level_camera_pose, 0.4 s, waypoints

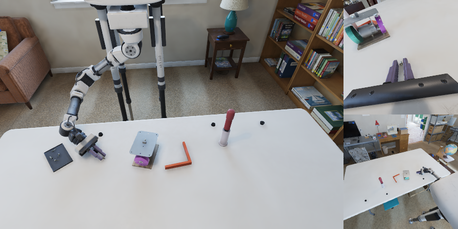R -361 836 584, 78 47 -42, -48 0 -88, 14. Base. Camera 851, -1 69 73, 100 1 0
R410709396578547458452500412014 B500500500

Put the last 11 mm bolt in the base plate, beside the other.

R410709396578547458452500412000
